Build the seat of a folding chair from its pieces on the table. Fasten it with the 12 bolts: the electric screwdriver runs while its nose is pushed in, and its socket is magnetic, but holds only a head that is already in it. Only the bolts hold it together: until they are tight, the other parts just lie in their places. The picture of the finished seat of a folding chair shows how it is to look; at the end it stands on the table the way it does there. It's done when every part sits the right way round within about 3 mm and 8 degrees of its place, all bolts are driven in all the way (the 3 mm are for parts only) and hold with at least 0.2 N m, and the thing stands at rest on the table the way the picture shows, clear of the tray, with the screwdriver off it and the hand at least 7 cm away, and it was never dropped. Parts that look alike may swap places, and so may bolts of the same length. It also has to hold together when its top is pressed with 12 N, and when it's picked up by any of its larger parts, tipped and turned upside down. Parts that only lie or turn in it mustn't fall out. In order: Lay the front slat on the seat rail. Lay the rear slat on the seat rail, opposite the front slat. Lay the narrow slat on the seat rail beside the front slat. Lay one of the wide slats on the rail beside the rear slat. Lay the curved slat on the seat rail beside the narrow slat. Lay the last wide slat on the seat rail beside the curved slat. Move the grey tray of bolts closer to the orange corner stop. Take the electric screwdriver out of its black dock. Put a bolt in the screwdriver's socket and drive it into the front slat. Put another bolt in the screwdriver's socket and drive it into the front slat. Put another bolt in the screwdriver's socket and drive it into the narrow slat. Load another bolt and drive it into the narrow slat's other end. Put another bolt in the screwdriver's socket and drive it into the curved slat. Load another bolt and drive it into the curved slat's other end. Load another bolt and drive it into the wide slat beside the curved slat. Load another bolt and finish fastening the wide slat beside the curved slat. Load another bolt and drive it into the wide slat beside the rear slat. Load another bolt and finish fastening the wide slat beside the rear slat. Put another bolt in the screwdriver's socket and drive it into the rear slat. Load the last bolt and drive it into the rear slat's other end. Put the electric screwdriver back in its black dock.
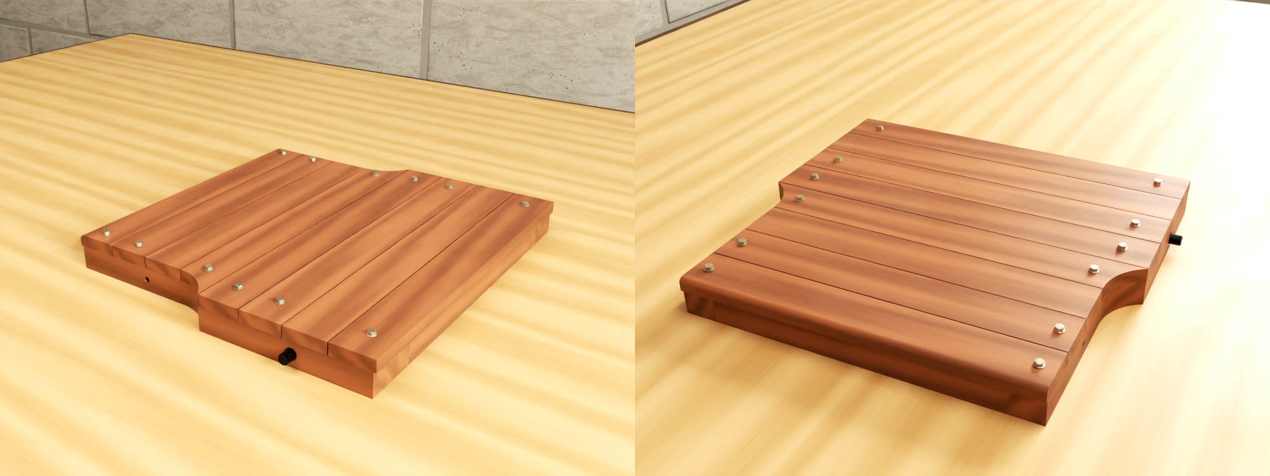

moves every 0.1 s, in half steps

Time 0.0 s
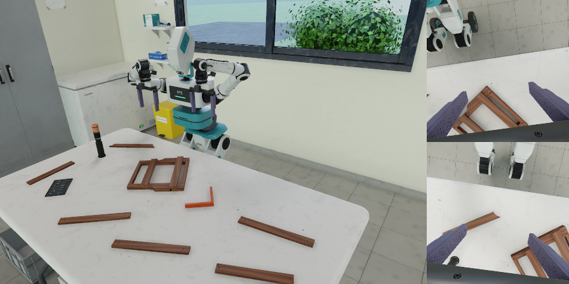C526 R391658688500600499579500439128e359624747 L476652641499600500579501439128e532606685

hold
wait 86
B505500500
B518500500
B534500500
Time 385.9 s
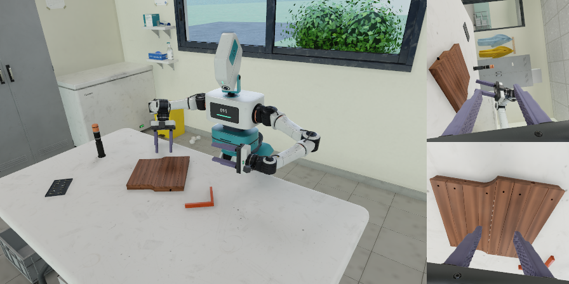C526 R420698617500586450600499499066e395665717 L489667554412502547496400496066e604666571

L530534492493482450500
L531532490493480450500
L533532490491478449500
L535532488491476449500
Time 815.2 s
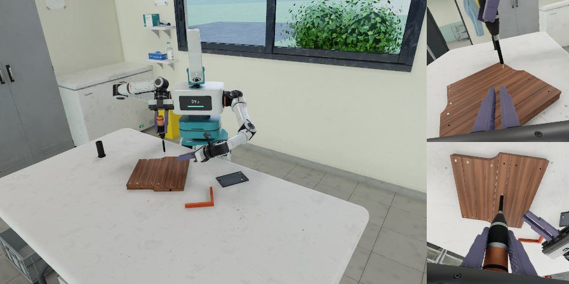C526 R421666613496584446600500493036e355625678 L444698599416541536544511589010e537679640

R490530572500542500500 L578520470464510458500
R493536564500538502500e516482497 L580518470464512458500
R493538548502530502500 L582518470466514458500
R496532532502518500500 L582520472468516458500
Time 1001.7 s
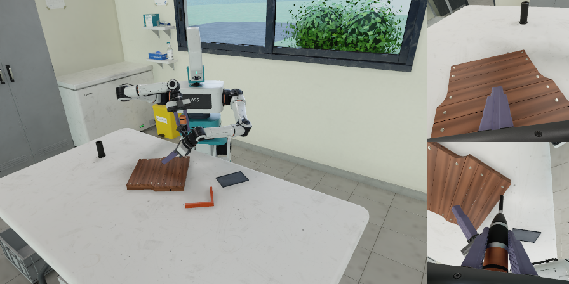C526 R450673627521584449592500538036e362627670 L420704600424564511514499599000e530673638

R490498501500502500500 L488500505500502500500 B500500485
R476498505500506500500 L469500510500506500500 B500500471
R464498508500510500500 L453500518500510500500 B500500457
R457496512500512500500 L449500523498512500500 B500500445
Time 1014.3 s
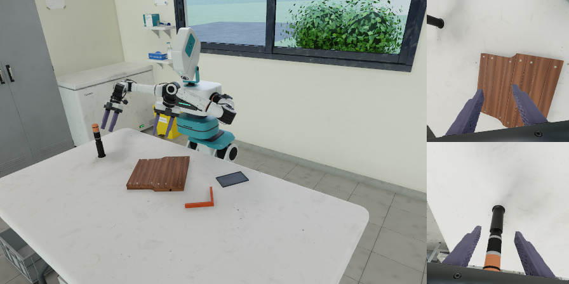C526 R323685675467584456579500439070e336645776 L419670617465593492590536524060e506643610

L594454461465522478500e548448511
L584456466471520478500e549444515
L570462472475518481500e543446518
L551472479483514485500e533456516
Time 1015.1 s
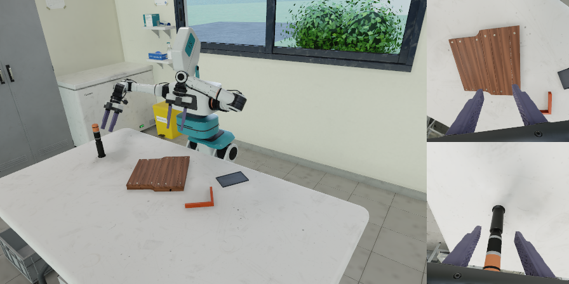C526 R323685675467584457579500439070e336644776 L439660609479594473597522501060e520628614

L500500500
hold
hold
hold
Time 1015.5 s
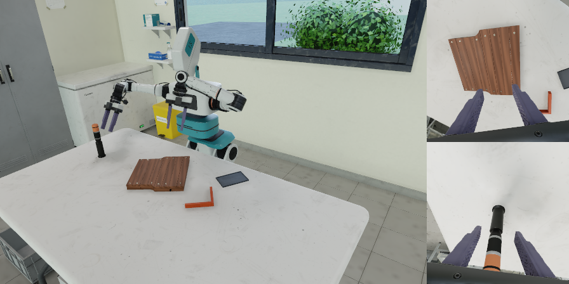C526 R323685675467584456579500439070e336644776 L439660609479594473597522501060e520628614

hold
hold
hold
hold
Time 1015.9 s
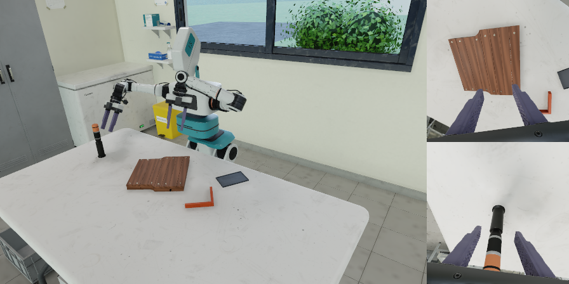C526 R323685675467584456579500439070e336644776 L439660609479594473597522501060e520628614

done
